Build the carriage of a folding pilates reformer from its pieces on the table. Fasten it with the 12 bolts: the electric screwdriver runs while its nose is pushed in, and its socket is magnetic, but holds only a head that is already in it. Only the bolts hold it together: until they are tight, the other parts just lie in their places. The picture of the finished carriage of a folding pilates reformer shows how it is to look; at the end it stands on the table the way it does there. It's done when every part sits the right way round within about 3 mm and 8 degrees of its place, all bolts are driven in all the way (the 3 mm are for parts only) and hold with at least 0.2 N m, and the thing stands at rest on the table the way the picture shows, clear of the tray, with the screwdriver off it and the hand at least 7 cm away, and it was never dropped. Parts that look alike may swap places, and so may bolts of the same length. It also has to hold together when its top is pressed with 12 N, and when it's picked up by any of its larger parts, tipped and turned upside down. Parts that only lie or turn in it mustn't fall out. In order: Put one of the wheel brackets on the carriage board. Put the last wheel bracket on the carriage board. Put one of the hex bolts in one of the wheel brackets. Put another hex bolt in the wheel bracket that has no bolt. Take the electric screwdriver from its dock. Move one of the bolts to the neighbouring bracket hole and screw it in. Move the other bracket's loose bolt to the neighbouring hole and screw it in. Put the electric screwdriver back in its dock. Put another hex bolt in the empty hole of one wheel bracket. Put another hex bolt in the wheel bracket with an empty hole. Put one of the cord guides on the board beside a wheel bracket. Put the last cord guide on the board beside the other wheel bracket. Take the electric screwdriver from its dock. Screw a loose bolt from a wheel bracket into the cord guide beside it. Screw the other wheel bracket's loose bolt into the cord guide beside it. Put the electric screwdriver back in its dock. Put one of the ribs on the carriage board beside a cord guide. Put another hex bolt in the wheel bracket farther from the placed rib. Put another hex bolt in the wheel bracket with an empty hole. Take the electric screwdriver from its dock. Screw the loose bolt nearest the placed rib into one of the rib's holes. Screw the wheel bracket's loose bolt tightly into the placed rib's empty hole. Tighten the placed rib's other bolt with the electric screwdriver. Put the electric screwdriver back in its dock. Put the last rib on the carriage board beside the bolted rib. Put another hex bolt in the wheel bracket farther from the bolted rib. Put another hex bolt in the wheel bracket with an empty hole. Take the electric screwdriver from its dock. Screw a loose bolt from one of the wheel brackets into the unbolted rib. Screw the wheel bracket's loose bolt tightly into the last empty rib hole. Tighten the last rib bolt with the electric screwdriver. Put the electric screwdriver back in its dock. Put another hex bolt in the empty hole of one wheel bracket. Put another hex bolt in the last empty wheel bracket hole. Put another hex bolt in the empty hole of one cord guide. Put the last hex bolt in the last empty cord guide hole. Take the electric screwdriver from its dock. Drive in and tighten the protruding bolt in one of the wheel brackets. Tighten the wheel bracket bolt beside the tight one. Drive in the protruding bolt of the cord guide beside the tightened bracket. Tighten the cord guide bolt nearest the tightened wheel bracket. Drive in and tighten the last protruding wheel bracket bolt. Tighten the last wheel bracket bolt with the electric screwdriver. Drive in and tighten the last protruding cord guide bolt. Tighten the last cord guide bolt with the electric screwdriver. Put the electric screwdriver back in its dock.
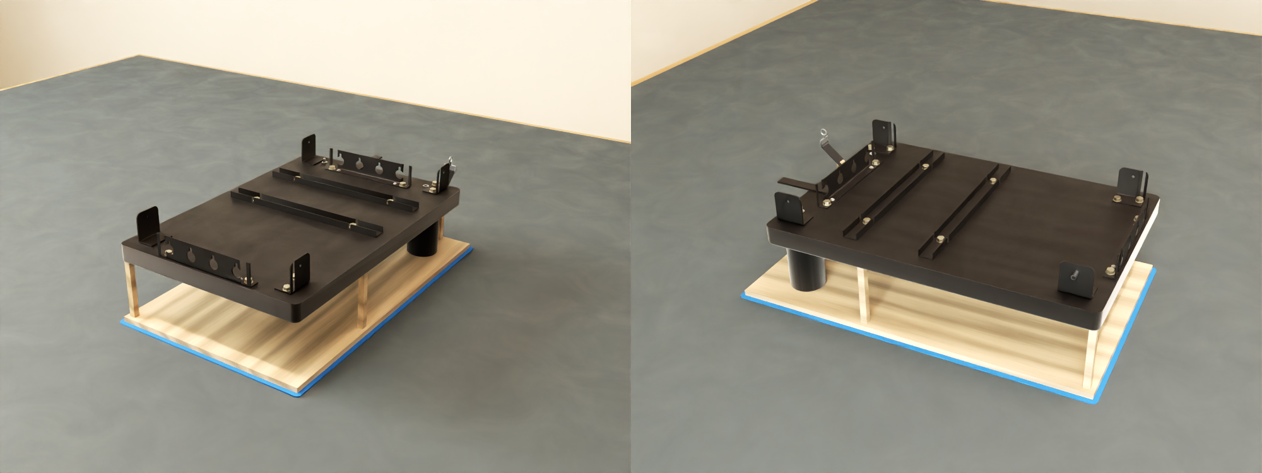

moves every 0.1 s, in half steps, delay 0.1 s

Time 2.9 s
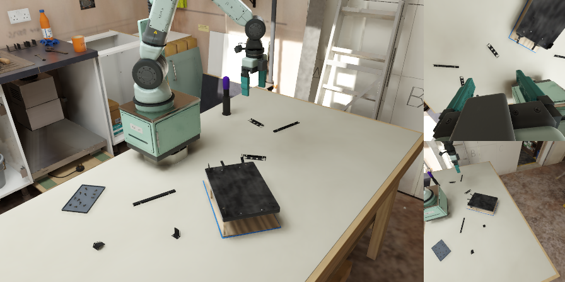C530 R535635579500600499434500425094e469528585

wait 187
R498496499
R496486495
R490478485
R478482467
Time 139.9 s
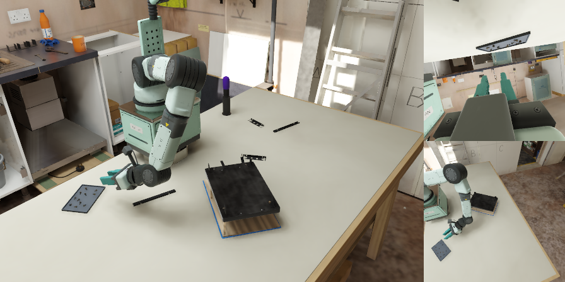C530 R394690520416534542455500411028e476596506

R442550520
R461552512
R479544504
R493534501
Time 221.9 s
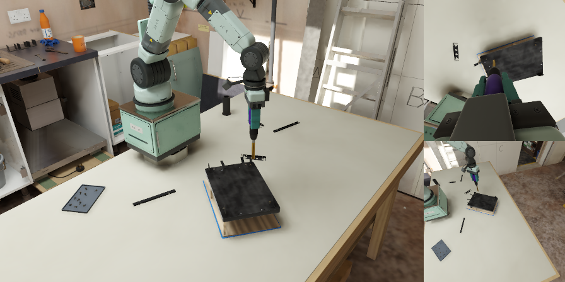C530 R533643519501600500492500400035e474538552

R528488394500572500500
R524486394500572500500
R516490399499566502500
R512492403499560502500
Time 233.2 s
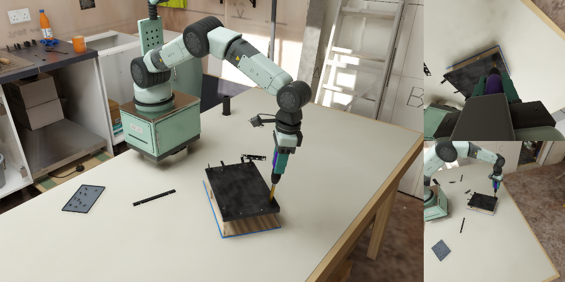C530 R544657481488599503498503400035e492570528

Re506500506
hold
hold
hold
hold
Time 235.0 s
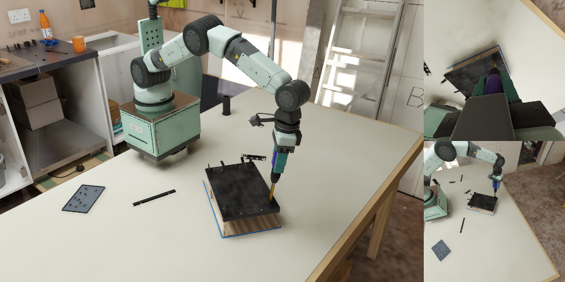C530 R543655481490599502499502400035e490566529

R491466488497500489500
R493470484497500489500
R496480486497500489500
R496490491
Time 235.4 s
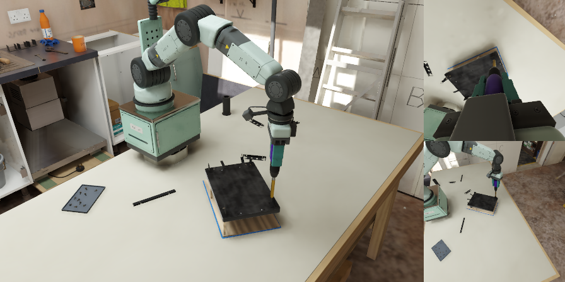C530 R541648478499600500499500400035e485561529

hold
hold
hold
hold
hold
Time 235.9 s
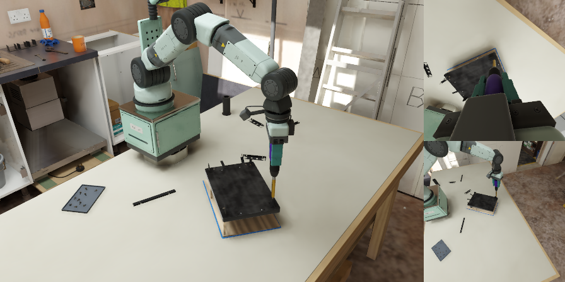C530 R541648478500600500499500400035e484561529

hold
hold
hold
hold
hold
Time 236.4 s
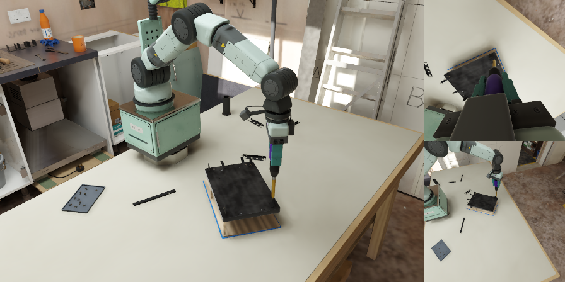C530 R541648478500600500499500400035e484561529

hold
hold
hold
hold
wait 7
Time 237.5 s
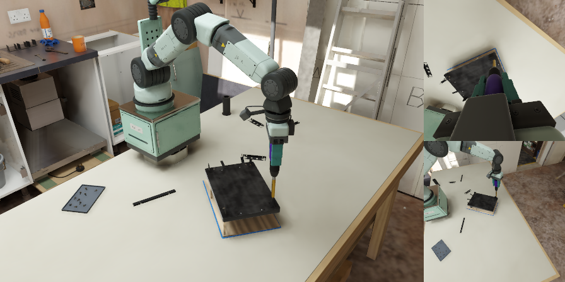C530 R541648478500600500499500400035e484561529

hold
hold
hold
hold
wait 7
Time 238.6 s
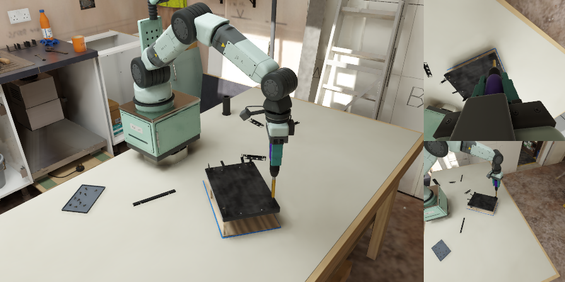C530 R541648478500600500499500400035e484561529

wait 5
R500502500
R500510500
R500520500
R500524500
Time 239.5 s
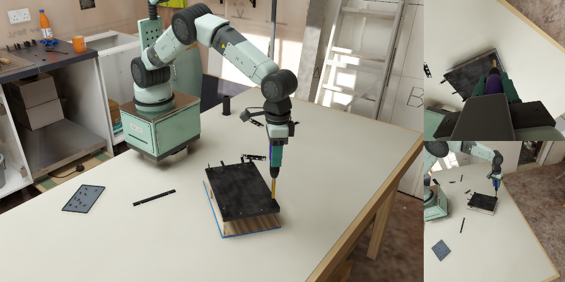C530 R541651477500600500499500400035e485561529

R502524501
R503520502
R503514502
hold
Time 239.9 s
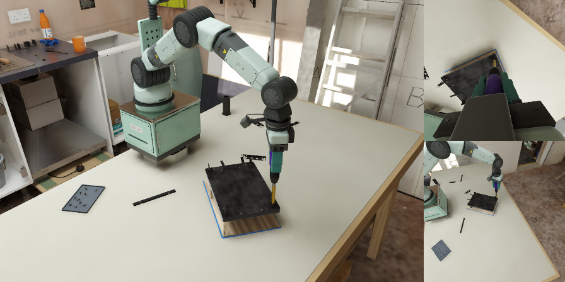C530 R541655478500600500499500400035e486563528

R500502500
hold
R500502500
hold
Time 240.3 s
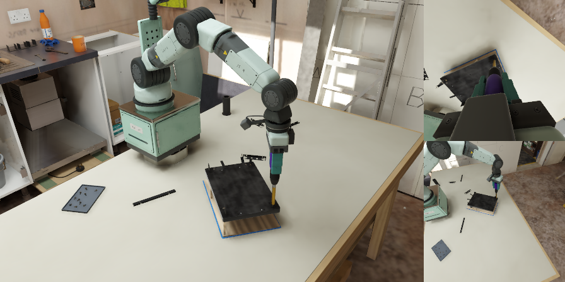C530 R541656478501600500499500400035e486563528

R500502500
hold
hold
hold
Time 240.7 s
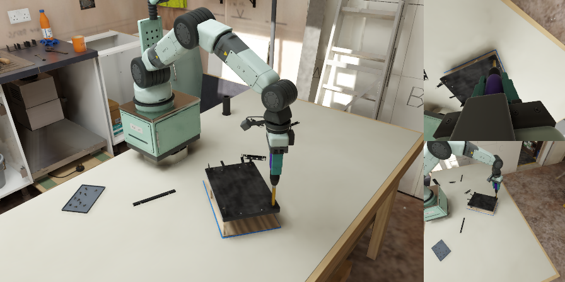C530 R541656478501600500499500400035e486564528

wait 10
R502500501
R502502501
hold
R500502500
R500502500
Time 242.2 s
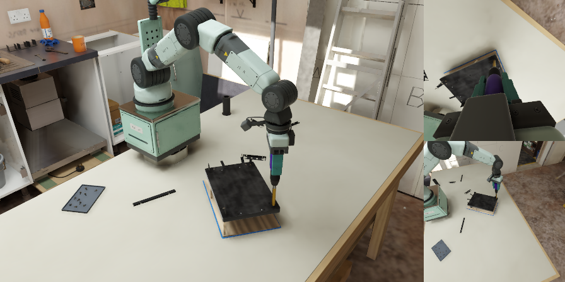C530 R542657478501600500499500400035e486564528

hold
hold
hold
hold
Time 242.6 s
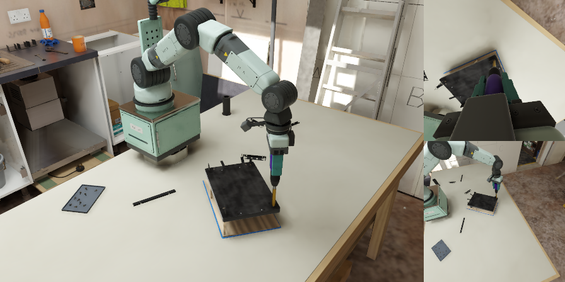C530 R542657478501600500499500400035e486564528

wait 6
R500500500
R500504500
R500506500
R500508500
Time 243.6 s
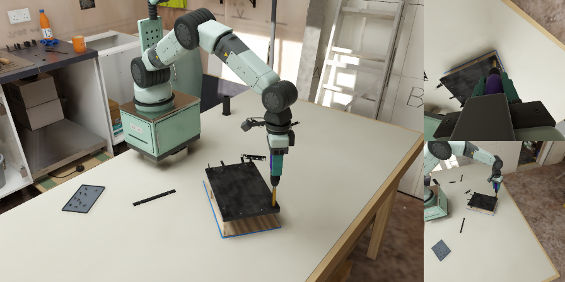C530 R542657478501600500499500400035e486564528

R500510500
hold
hold
hold
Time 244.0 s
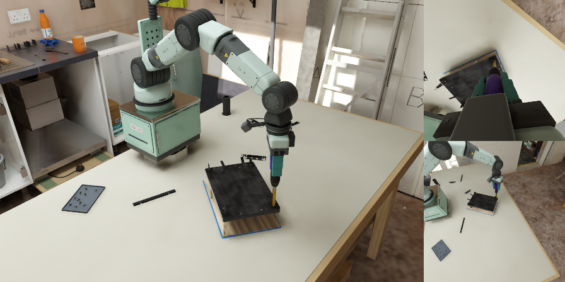C530 R542657478500600500499500400035e487565527

hold
hold
hold
hold
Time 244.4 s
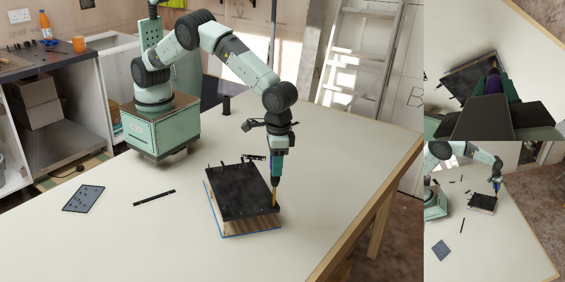C530 R542657478500600500499500400035e487565527

R500508500
hold
hold
hold
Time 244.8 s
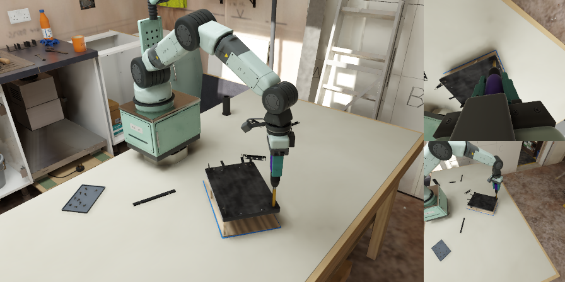C530 R542657478500600500499500400035e487565527

R499506502
R499502502
R500498500
R500500500
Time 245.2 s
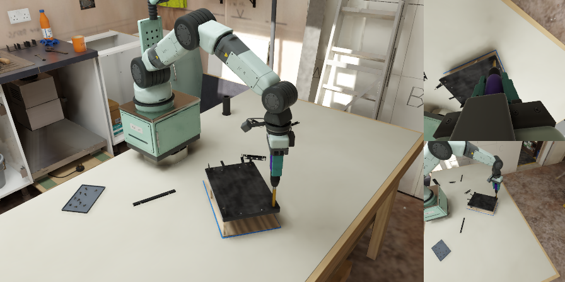C530 R542657478500600500499500400035e486564528

hold
hold
hold
hold
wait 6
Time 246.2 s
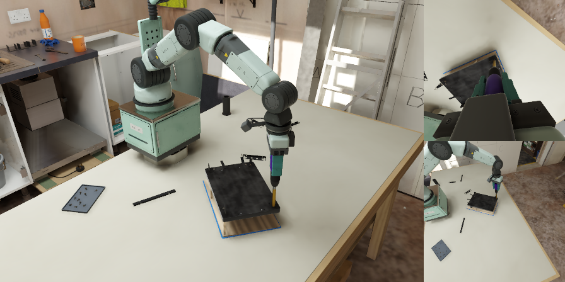C530 R542657478501600500499500400035e486564528

hold
hold
hold
hold
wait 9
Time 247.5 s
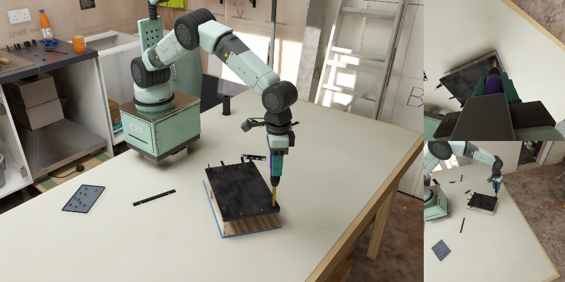C530 R542657478501600500499500400035e486564528

hold
hold
hold
hold
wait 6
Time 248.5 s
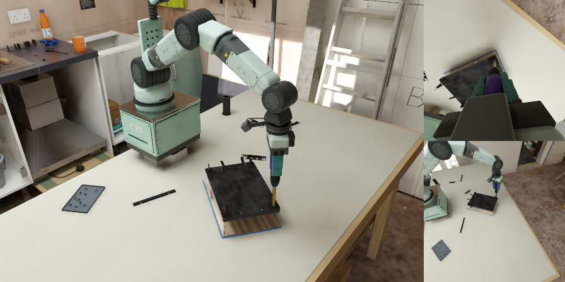C530 R542657478501600500499500400035e486564528

hold
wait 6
R500500500
R500496500
R500490500
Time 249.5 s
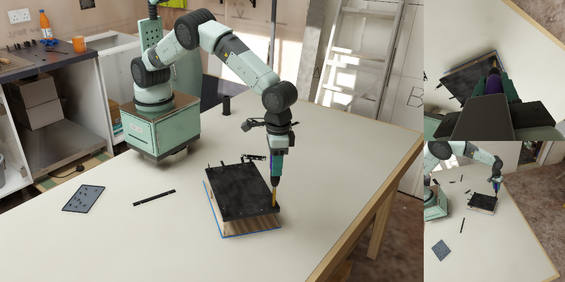C530 R542657478501600500499500400035e486564528

R500486500
R500480500
R495470501500498500500
R491460511500496500500
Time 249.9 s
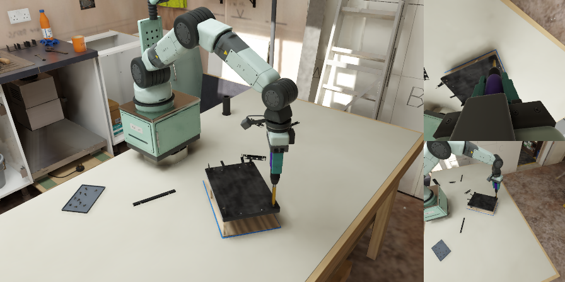C530 R541653478500600500499500400035e486562528

R493458537500494500500
R497464565500490500500
R501472591500484500500
R502478605500480500500
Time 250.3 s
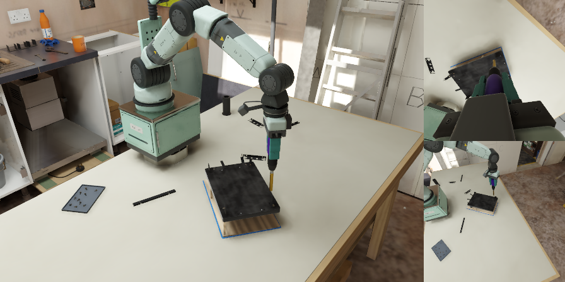C530 R540646493501600500509500400035e482553536

R504482610500478500500
R504486610502476501500
R502490609502474501500
R500492613500472500500
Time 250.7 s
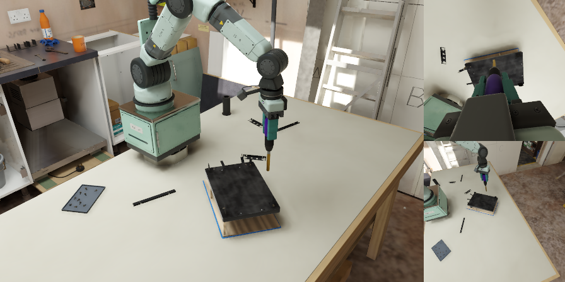C530 R541644514501600500524500403035e479543547

R498492609500472500500
R498492612500470500500
R496494608502470501500
R493494609502468501500
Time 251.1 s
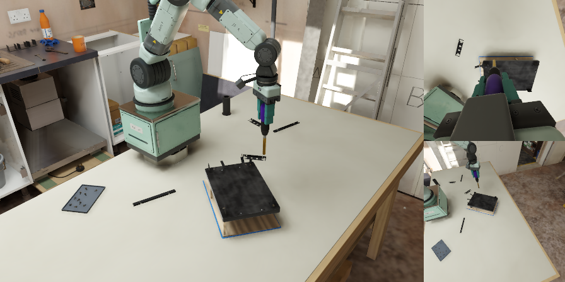C530 R540642536501600500544500410035e476537557

R491494612500466500500
R490496607500468500500
R488496610500468500500
R486496609500466500500
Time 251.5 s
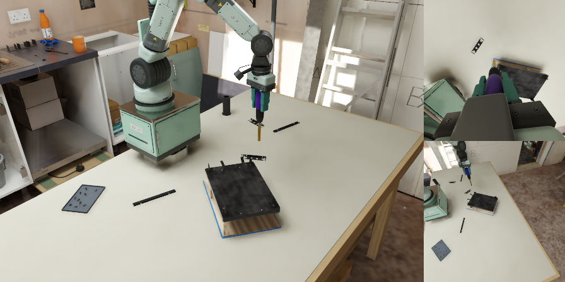C530 R538642560501600500564500423035e474533566

R486496609500466500500
R484496608502468501500
R482496609502468501500
R481496606500468500500
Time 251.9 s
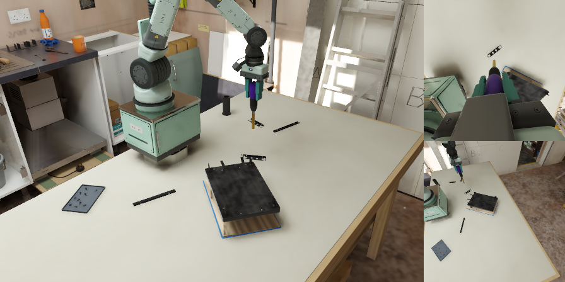C530 R533641585500600500582500443035e472530574

R483496607500468500500
R481496611502468501500
R481496606502472501500
R482496609500472500500
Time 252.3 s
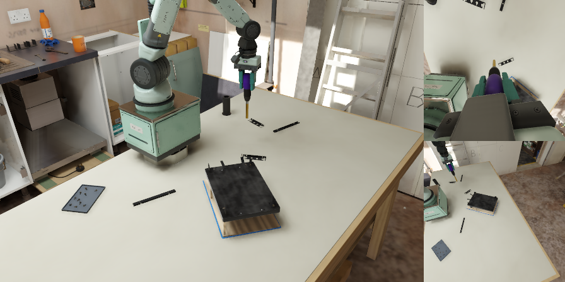C530 R530641605500600500592500460035e472529581

R482498609500474500500
R482498609500476500500
R483498607500478500500
R480498608502480501500
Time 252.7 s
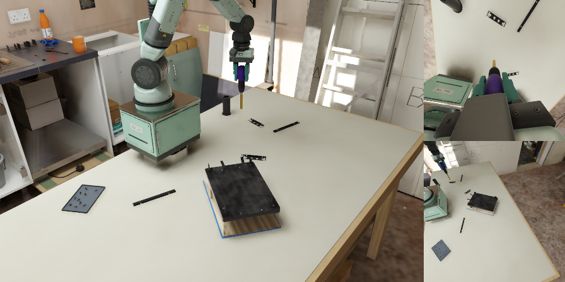C530 R526641628500600500597500478035e476531588

R481498606502482501500
R479500610500484500500
R478502607
R477504609
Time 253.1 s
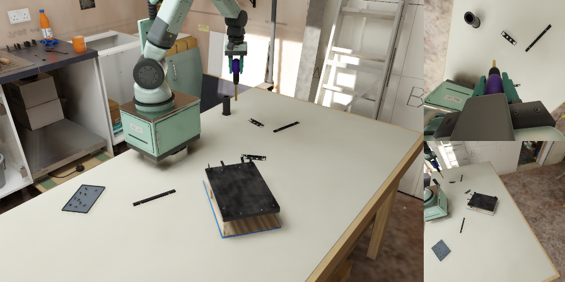C530 R521641651500600500599500488035e483535597

R476504606
R476508606
R476512603
R478518596
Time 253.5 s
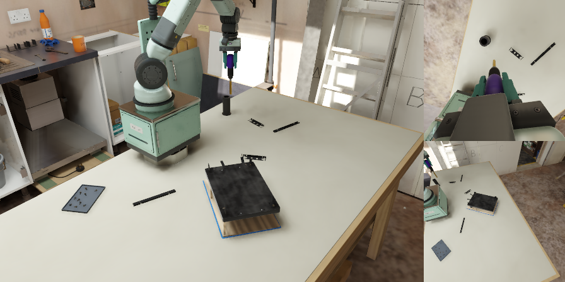C530 R516643673500600500599500488035e488541610

R481524577
R485530558
R492534534
R497530514
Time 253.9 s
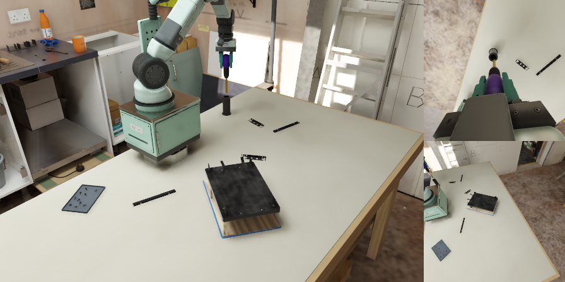C530 R512649686500600500599500488035e491547620

hold
R500504500
hold
hold
